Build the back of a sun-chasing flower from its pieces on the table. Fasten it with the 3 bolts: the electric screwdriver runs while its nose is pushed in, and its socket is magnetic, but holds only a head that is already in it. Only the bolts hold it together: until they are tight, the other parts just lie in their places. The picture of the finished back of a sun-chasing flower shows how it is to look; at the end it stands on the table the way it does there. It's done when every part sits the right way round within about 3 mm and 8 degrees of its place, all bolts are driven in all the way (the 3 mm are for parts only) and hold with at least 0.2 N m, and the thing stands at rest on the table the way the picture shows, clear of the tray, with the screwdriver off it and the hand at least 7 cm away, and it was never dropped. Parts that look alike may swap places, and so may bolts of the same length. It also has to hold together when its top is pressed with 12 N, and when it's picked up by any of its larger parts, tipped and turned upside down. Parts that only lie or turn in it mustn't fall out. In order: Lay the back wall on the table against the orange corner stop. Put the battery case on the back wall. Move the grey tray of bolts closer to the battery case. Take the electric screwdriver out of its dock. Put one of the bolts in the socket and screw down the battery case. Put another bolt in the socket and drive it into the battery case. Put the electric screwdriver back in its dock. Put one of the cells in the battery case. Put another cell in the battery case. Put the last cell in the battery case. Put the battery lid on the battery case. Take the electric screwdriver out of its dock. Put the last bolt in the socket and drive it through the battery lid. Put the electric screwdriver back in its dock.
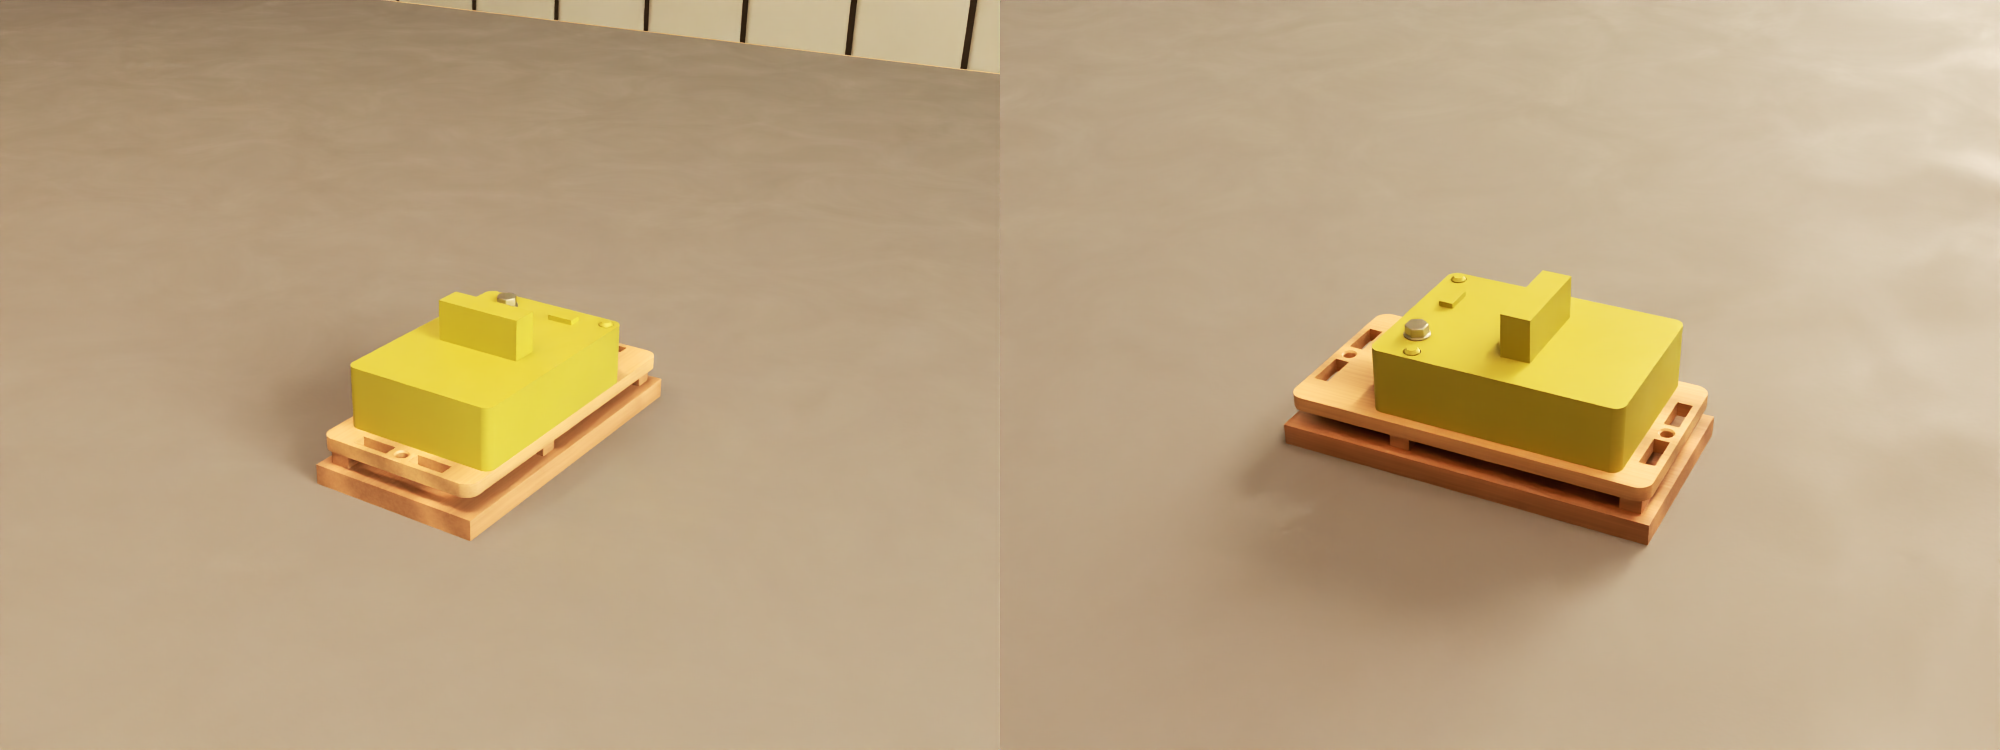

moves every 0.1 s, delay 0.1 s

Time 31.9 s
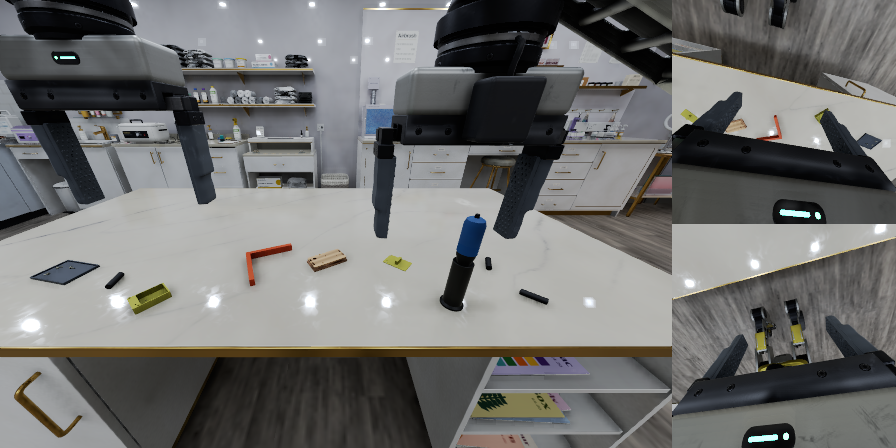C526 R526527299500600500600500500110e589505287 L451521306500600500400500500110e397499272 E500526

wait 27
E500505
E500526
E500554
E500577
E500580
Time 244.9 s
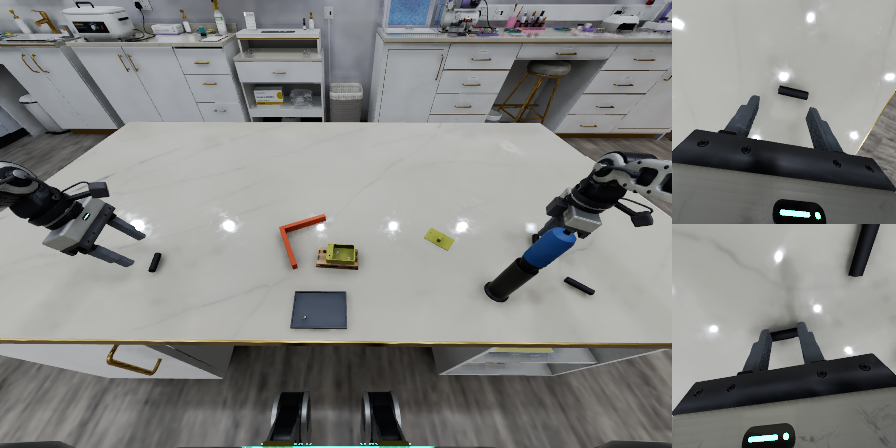C548 R633616339500600500452500412037e618536274 L383609327533594508521501402066e373531256 E500548

R500492500
R500493500
hold
hold
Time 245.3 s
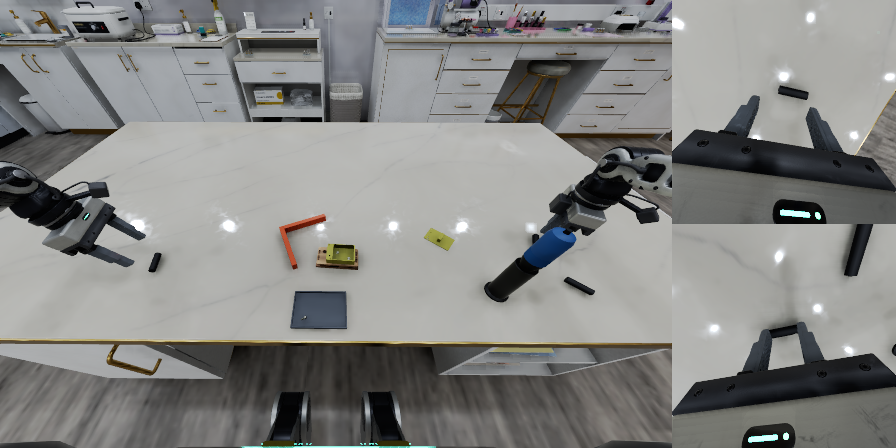C548 R633613339500600500452500412037e618535273 L383609327533594508521501402066e373531256 E500548

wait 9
R499500501
R498502501500501500500
R499507500
R500509500
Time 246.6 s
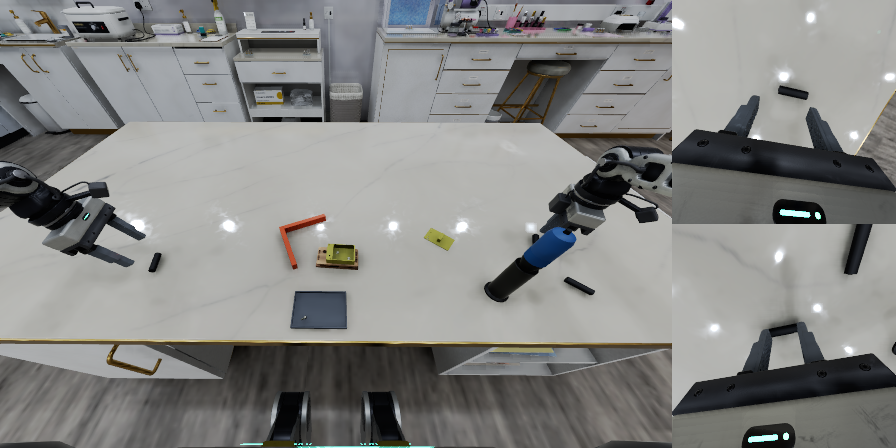C548 R633614340500600500451500413037e618535273 L383609327533594508521501402066e373531256 E500548

R500507500
R501503499
R503501498
R506501497
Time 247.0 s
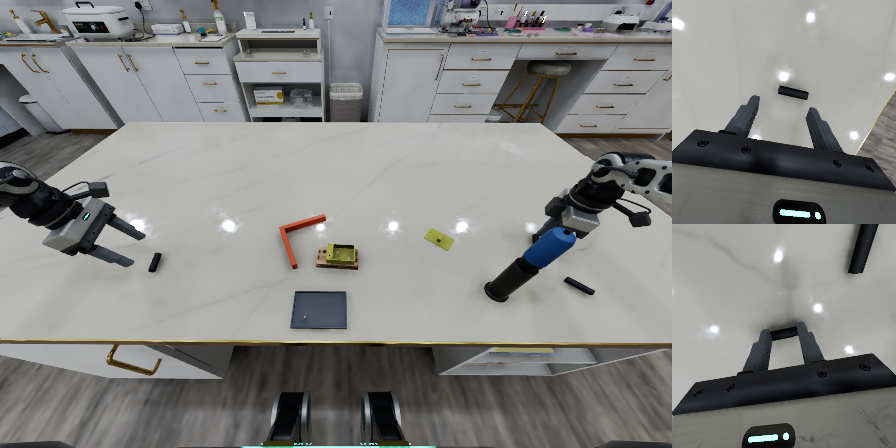C548 R633616339500600500451500413037e618536274 L383609327533594508521501402066e373531256 E500548

R509501496
R510501495
R510500494
R509499495
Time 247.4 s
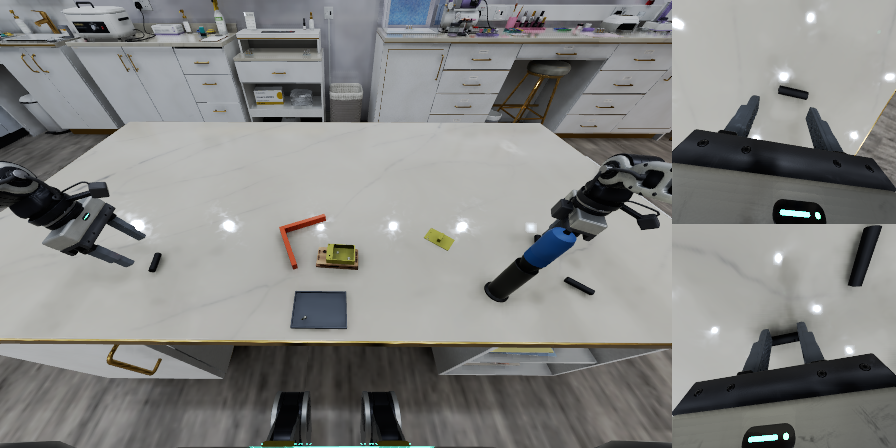C548 R636617338500600500451500413037e618536273 L383609327533594508521501402066e373531256 E500548

R507500496
R504500497
hold
hold
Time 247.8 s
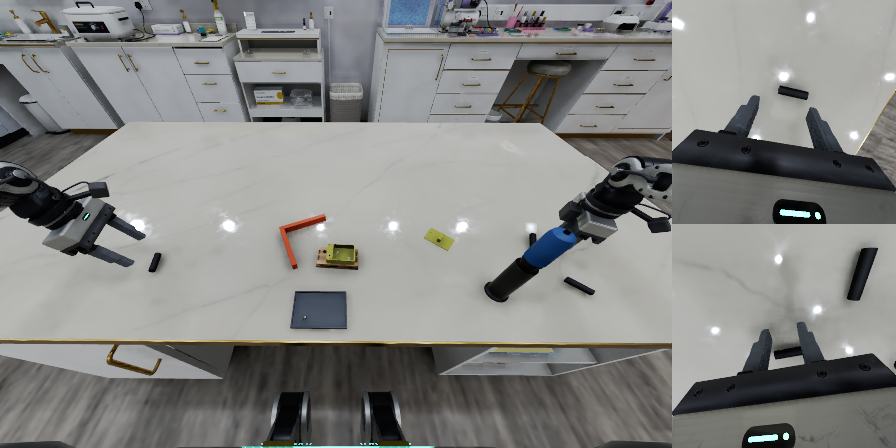C548 R639617336500600500451500413037e619536272 L383609327533594508521501402066e373531256 E500548

hold
R500498501
R500496500
R500495500
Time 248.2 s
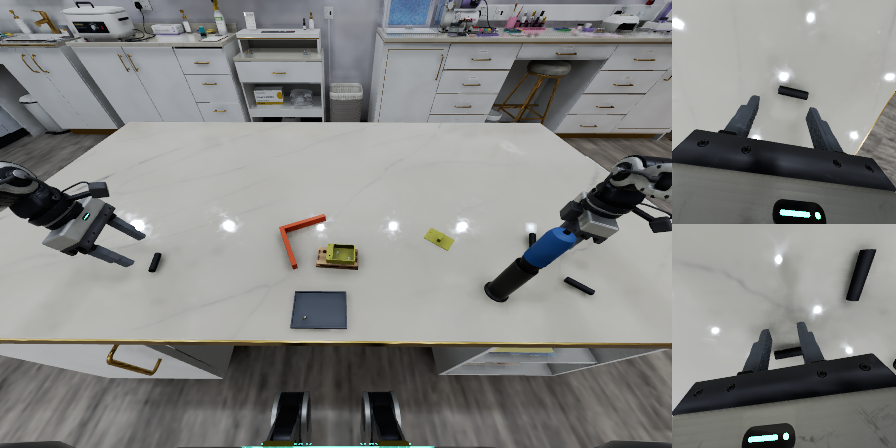C548 R639616336500600500451500413037e619536271 L383609327533594508521501402066e373531256 E500548

R501494500
R500494501499500498500
R498497501497500495500
R496499502495500492500
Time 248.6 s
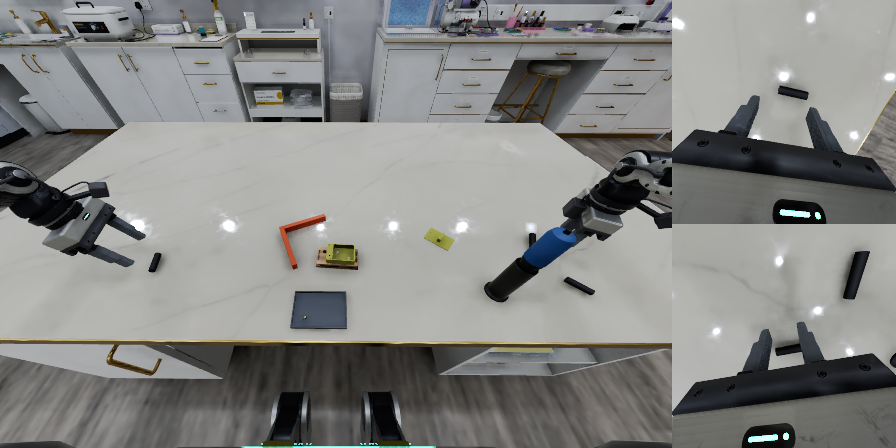C548 R639614336502600499451500413037e619535271 L383609327533594508521501402066e373531256 E500548

R495500502493500488500e491494515
R495501503491500484525 Le500500500
R494501504490500483500e484497522
R494500504490500483500 Le500503499
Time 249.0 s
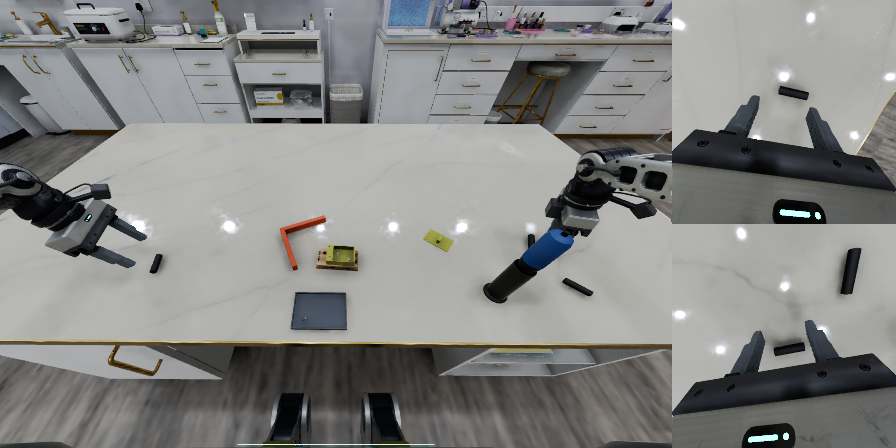C548 R637614337521597488451500413062e616534277 L383609327533594508521501402066e373530256 E500548

R494497504491500483500e480500523
R494500503492500485500
R497505501493500487500
R499505500495500491500
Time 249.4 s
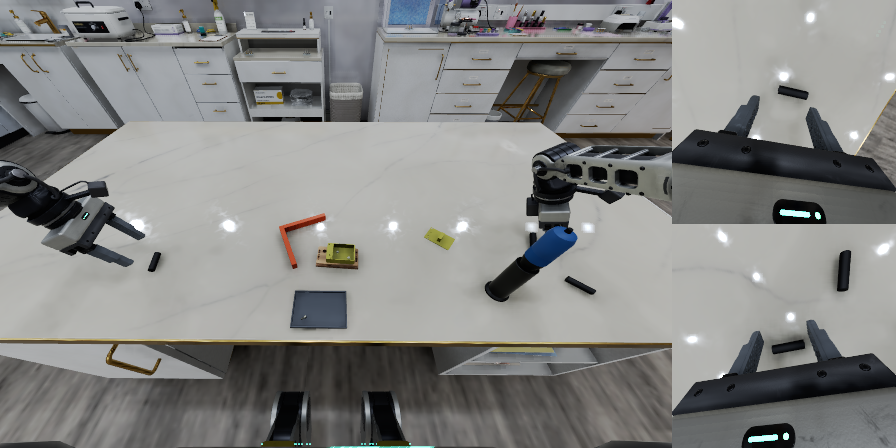C548 R635613339543587476451500413062e607533286 L383608327533594508521501402066e373530256 E500548

R502507498e495510503
R503506498
R503503498500500500500
hold
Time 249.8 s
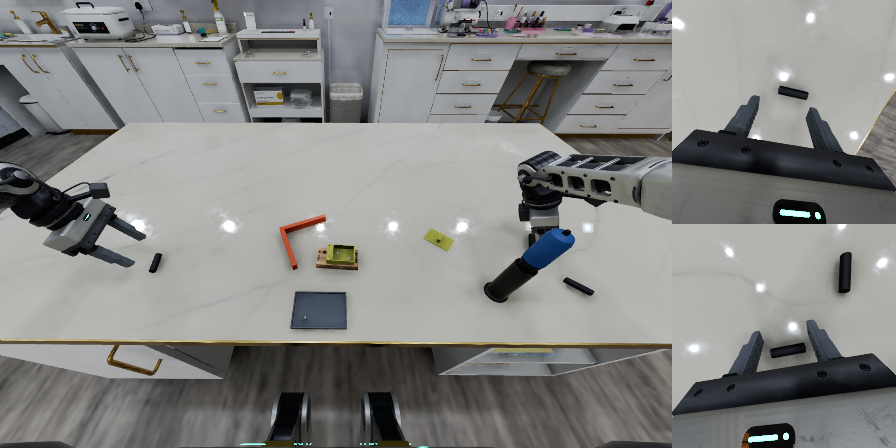C548 R635617338548584473451500413062e604538289 L383609327533594508521501402066e373531256 E500548

hold
hold
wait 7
R500496500
R500491500
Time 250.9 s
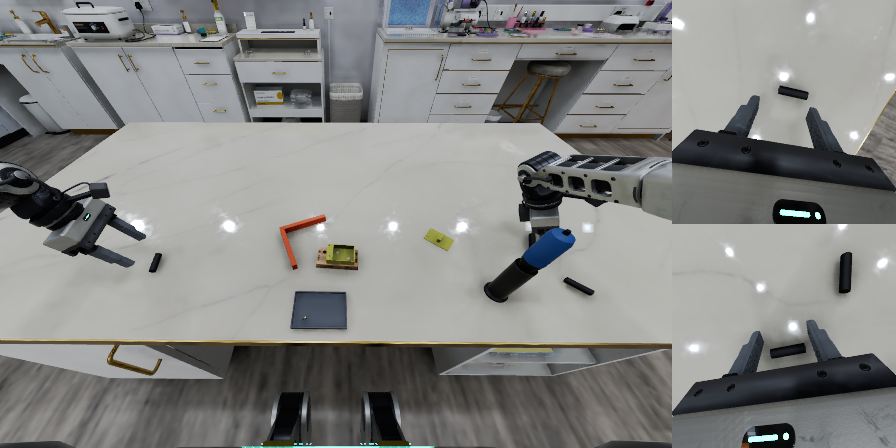C548 R635616338548584473451500413062e605538289 L383609327533594508521501402066e373531256 E500548

R498490501502500504500
R495493503505500510475
R493498503508500514500
R492501504509500515500
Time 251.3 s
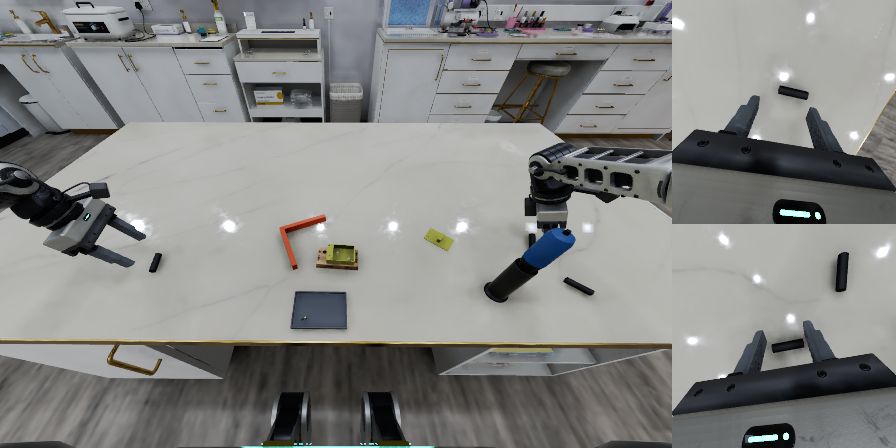C548 R634613339540589478451500413039e607535286 L383609327533594508521501402066e373531256 E500548

R492502505509500516500
R492502505509500516500
R493501505509500516500
R493501505508500516500
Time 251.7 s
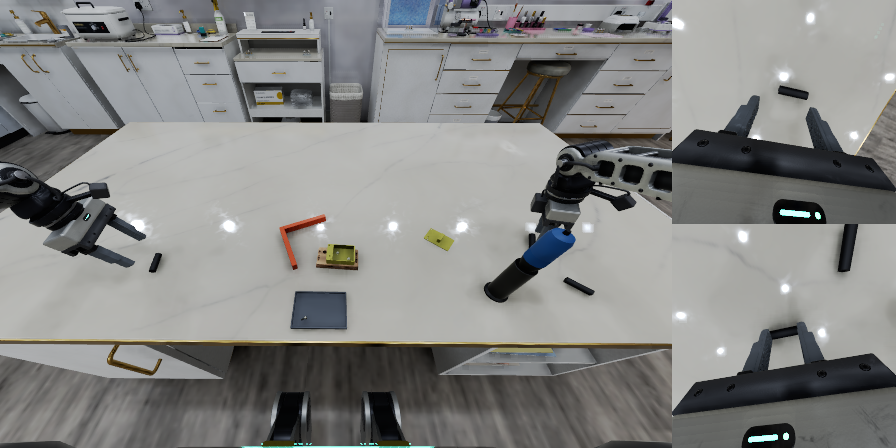C548 R631614341518598490451500413037e613534280 L383609327533594508521501402066e373531256 E500548

R494501504507500513500
R496501503505500509500
R497504502503500505500
R499508501
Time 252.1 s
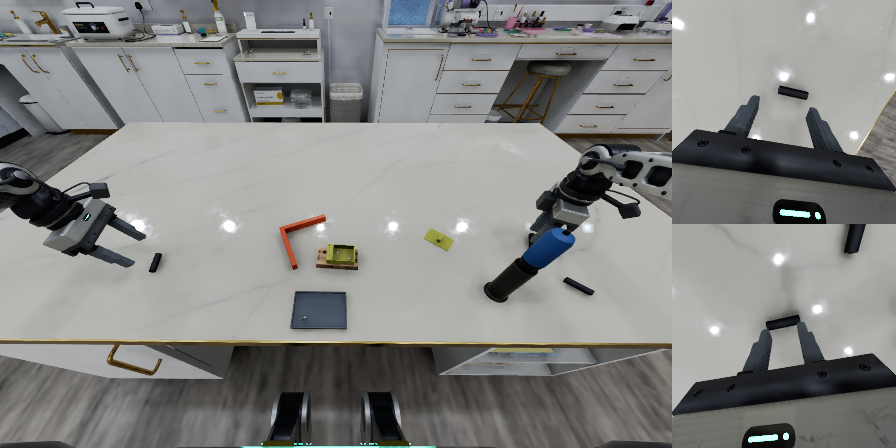C548 R628614342501600499451500413037e616536276 L383609327533594508521501402066e373531256 E500548

R500508499
R500505500
R498502501
R494501503
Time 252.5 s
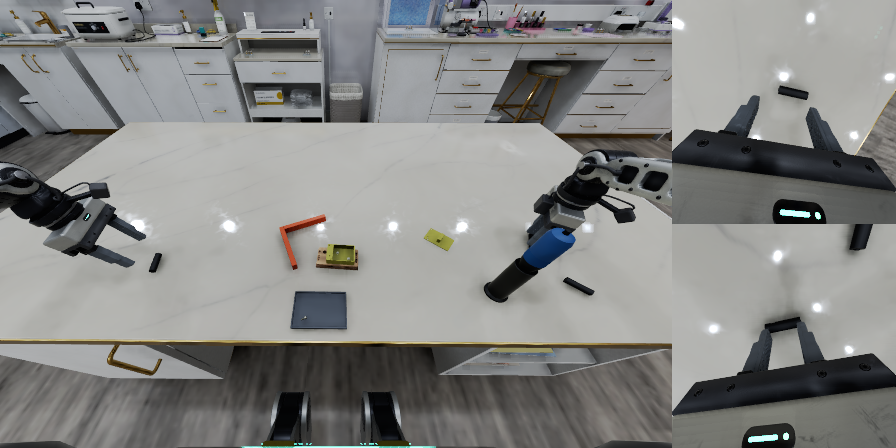C548 R628617342500600500451500413036e616537276 L383609327533594508521501402066e373531256 E500548

R490501506
R488501507
R489501506
R491500505
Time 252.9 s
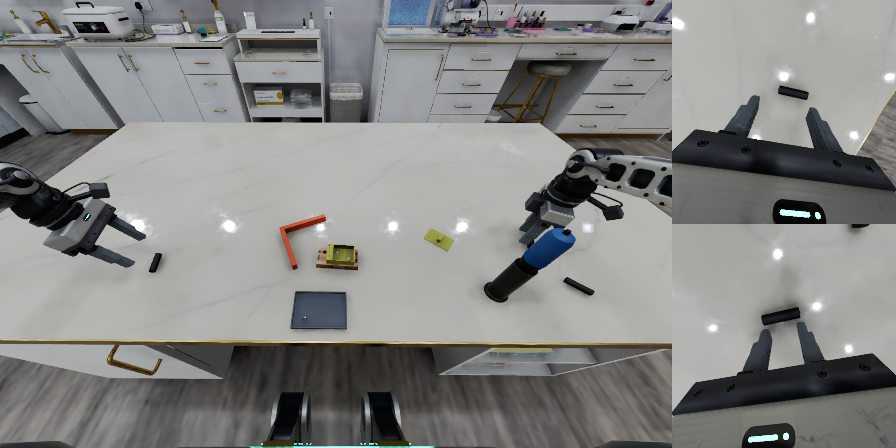C548 R624617345500600500451500413037e615537278 L383609327533594508521501402066e373531256 E500548

hold
R498499501
hold
R500498500
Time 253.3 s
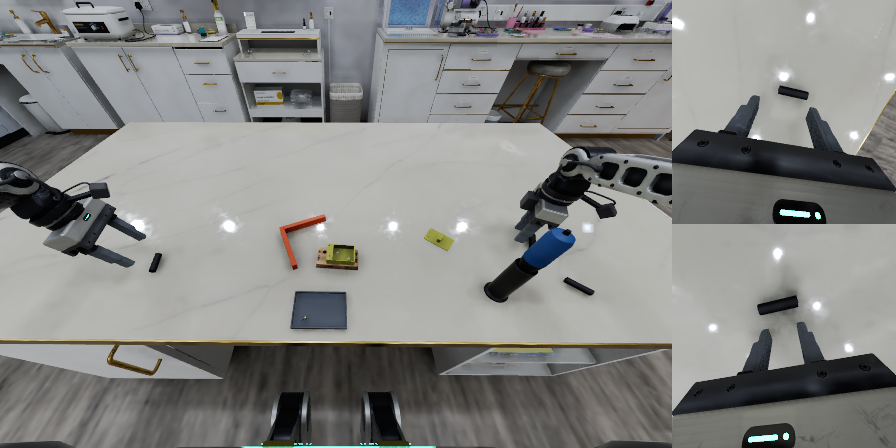C548 R622617346500600500451500413037e614537279 L383609327533594508521501402066e373531256 E500548

R500497500
R500496500
R500495501
R500493501
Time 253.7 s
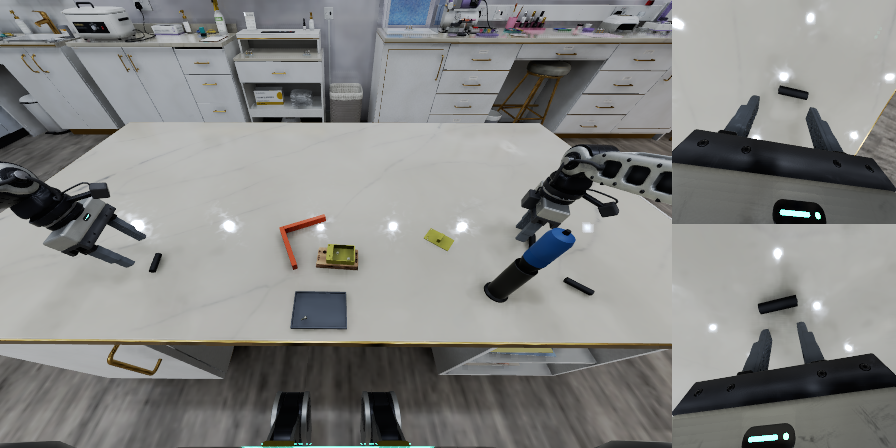C548 R622616346500600500451500413037e614537279 L383609327533594508521501402066e373531256 E500548

R501495500501500502500
R503499498503500505500
R506502496505500509500
R508503495507500512525
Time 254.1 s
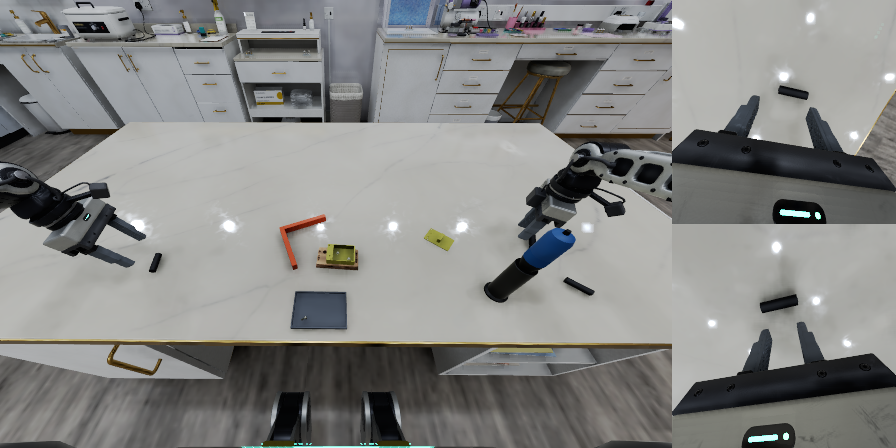C548 R623614345495600503451500413037e615536277 L383609327533594508521501402066e373531256 E500548

R509502495508500514500
R509501494508500515500
R509501495508500515500
R510501495508500514500
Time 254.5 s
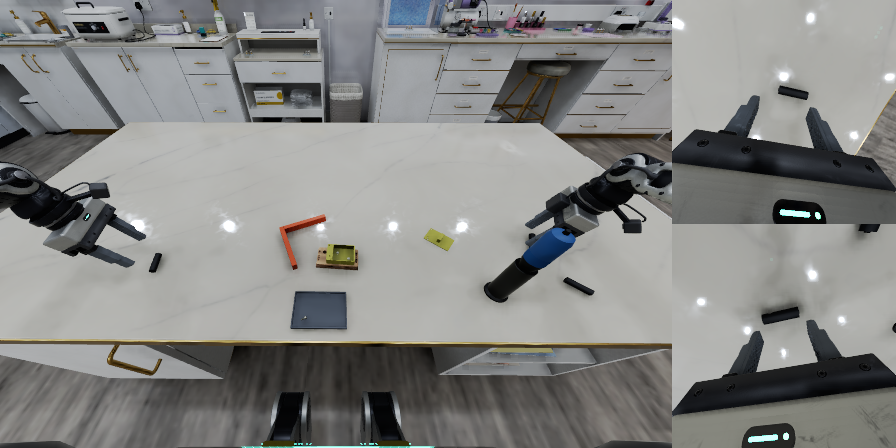C548 R627615343475596514451500413062e619539271 L383609327533594508521501402066e373531256 E500548

R506503497507500512500
R503505498505500508500
R499507500502500504500
R498507501
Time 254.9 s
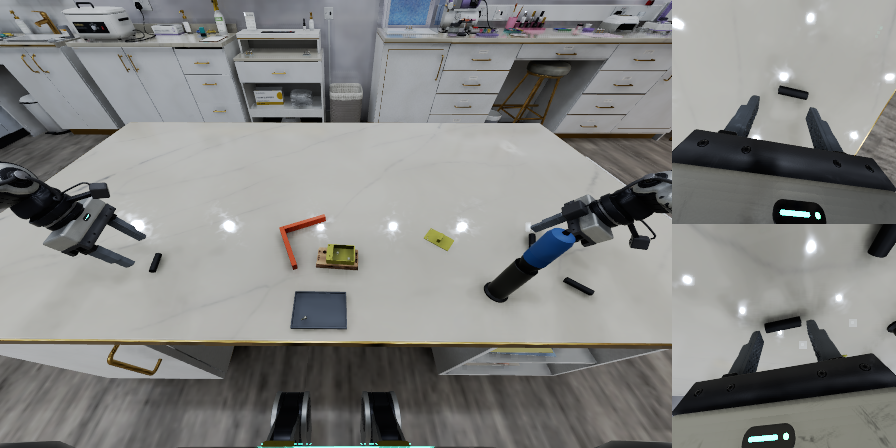C548 R629617342461589522451500413062e619543270 L383609327533594508521501402066e373531256 E500548

R498505501
hold
hold
hold
R500500500
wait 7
R500497500
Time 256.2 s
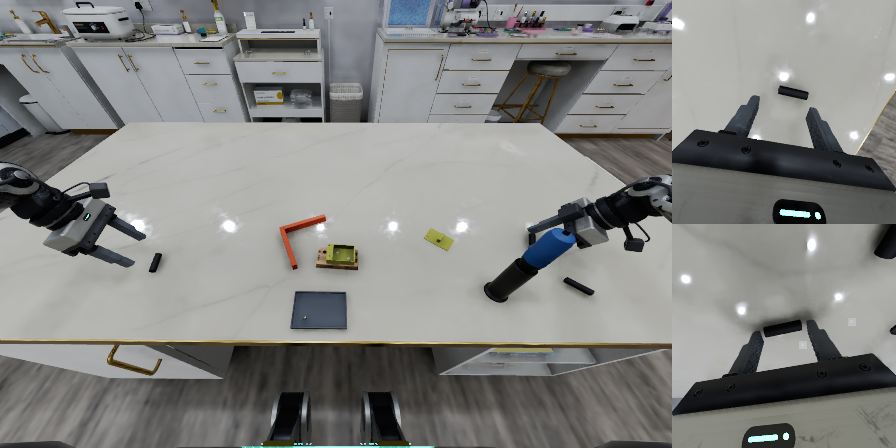C548 R628618342460589522451500413062e618545271 L383609327533594508521501402066e373531256 E500548

R499493500
R499490500499500498500
R500491500497500495475
R500494500495500491500
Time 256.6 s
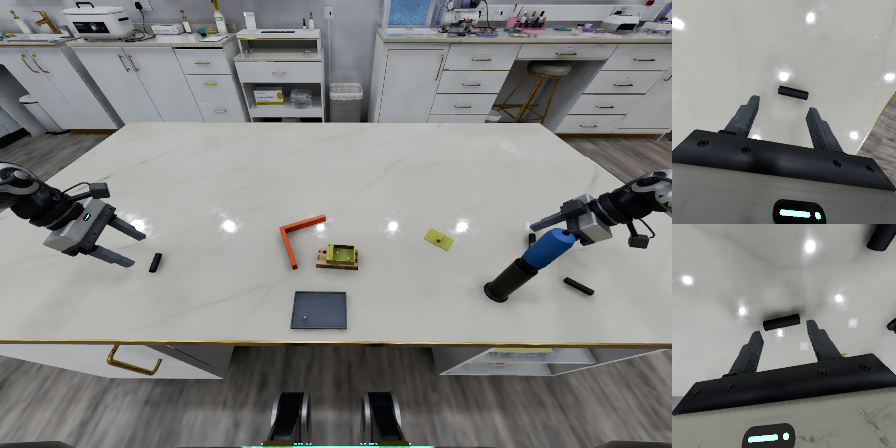C548 R628615342462590521451500413062e619543269 L383609327533594508521501402066e373531256 E500548

R500498500493500488500
R501500500492500486500
R500500500492500485500
R500500500492500486500
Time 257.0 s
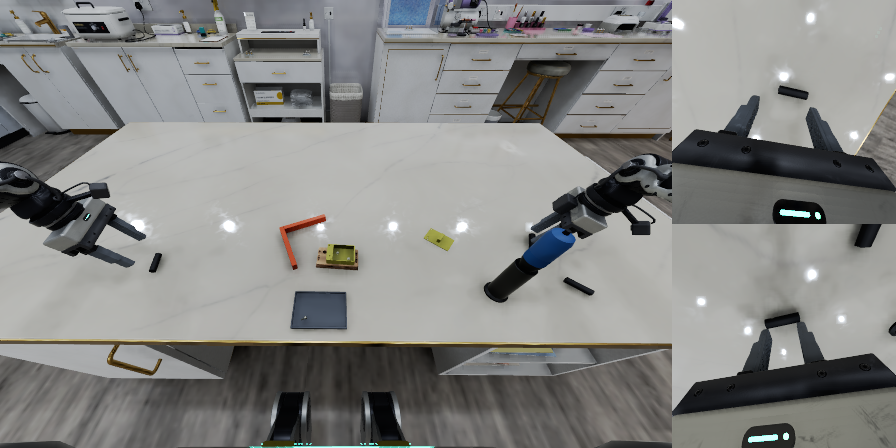C548 R629614342479597511451500413037e619539270 L383609327533594508521501402066e373531256 E500548

R500500500492500486500
R501500500494500489500
R501499499496500492500
R501502499497500495500
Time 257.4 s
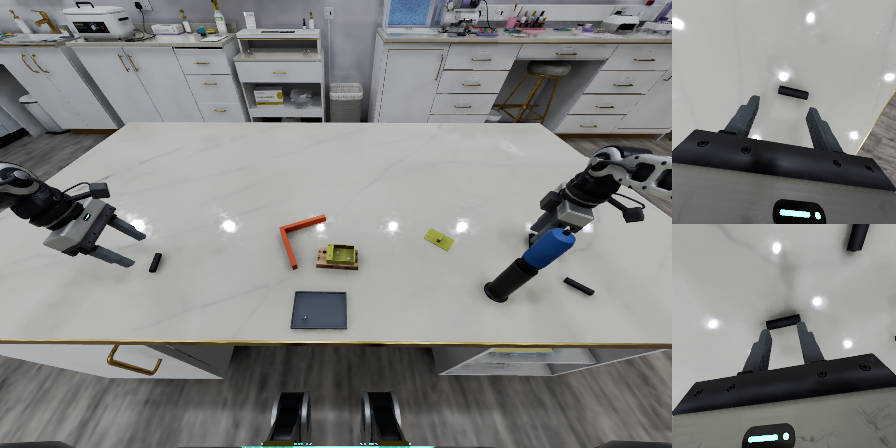C548 R629614342497600502451500413037e618537274 L383609327533594508521501402066e373531256 E500548

R500507499
R500509499
R500506499
R502503499
